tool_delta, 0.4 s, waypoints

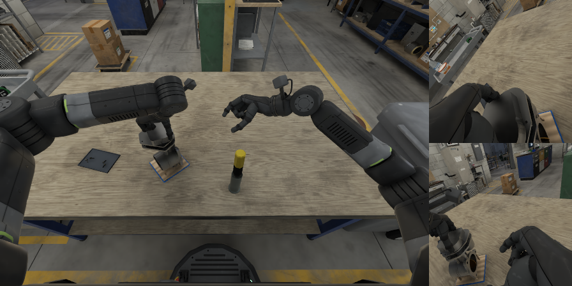R 50 389 404, -72 65 -26, -34 0 94, 39, tips 15 10 124, 15 84 125, 6 44 74, -10 40 66, -21 39 60. L -190 443 408, -2 100 -2, 86 1 -52, 80, tips 14 -2 125, 24 -97 126, 6 -97 126, -10 -43 55, -21 -42 51. Base. Head 0 50. Camera 1410, 0 78 63, 100 0 0

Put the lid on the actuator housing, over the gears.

R500500500500500500500t500500500i500500500m500500500r500500500l500500500 L501501507500500500485t500483500i500508502m500509500r500501501l500501501 B500500500
